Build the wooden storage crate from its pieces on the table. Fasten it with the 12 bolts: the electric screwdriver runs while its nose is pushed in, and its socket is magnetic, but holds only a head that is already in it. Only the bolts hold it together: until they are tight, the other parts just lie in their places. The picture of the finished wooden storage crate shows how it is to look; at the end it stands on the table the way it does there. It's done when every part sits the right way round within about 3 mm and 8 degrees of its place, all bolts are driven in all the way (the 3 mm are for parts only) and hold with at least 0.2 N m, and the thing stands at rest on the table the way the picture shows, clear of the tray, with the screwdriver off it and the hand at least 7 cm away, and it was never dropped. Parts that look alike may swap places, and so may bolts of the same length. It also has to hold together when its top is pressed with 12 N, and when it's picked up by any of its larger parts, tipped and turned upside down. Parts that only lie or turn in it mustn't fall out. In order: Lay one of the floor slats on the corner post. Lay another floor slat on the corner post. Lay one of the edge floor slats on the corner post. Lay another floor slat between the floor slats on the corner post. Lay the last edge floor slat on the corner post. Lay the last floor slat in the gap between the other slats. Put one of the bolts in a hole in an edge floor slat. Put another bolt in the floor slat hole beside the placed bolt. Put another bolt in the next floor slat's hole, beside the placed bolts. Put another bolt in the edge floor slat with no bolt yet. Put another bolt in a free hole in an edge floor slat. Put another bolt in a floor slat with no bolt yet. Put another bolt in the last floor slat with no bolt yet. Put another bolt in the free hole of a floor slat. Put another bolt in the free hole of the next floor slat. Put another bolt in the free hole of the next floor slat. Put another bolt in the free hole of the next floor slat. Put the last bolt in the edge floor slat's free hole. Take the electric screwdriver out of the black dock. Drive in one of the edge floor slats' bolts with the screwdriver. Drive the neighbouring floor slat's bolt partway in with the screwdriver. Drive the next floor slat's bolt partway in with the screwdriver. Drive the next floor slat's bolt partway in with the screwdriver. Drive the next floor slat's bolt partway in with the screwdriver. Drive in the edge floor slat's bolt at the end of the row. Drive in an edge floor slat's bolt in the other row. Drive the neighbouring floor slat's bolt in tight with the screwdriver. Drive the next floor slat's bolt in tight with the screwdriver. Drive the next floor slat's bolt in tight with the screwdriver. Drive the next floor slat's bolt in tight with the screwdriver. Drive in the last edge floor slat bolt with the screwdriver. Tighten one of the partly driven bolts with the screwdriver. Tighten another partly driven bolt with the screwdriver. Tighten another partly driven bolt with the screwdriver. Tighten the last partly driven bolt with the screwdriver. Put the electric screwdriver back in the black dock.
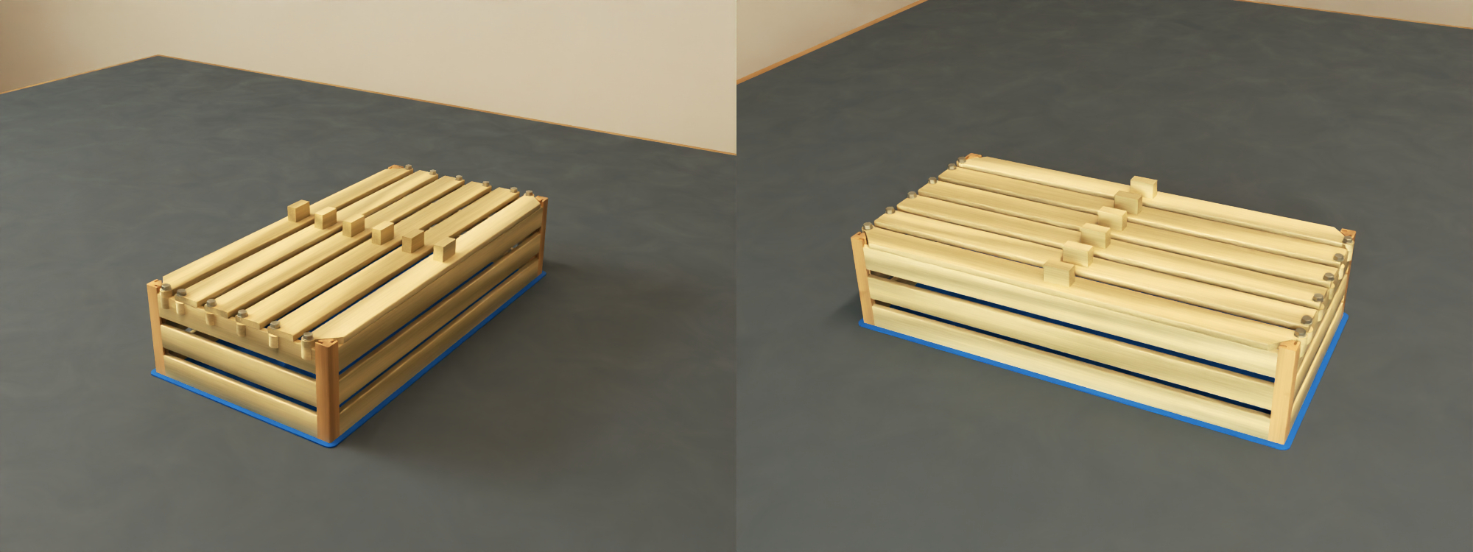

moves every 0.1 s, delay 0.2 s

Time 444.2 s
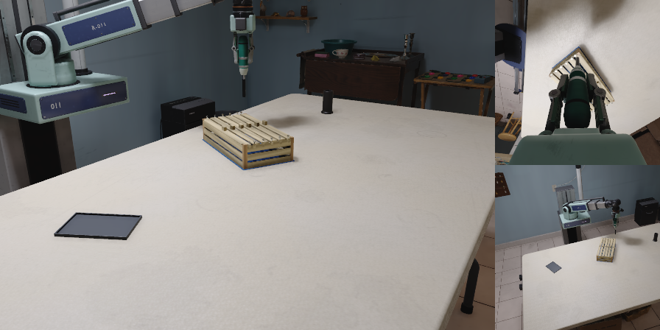C520 R491546630499600502599502484030e469498629

hold
R500501500
R500500500
hold
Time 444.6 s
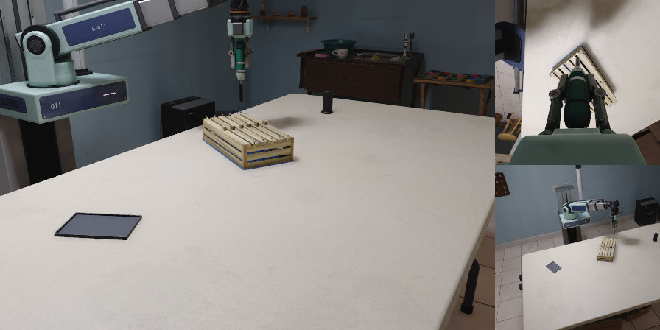C520 R490548629499600502599502484030e469499628

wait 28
R498502502499500499500
R496506504497500498500
R495509506496500497500
R495511506496500497500
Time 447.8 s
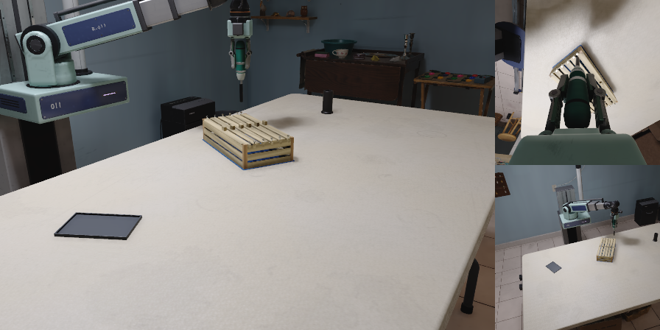C520 R490549630499600502599501484030e468500629

R496512506496500497500
R496512505496500497500
R498510503
R499509501
